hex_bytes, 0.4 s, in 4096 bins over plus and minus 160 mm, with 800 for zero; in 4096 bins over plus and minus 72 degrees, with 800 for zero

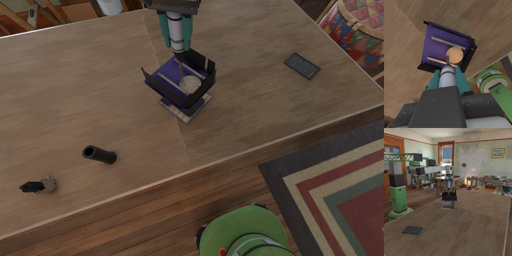R -33 234 318, 0 100 0, 98 0 -20, 36. Base. Head -20 68. Camera 512, 0 93 37, 100 0 0

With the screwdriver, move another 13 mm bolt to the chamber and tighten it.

8027FF809800800800FE9800800800800800
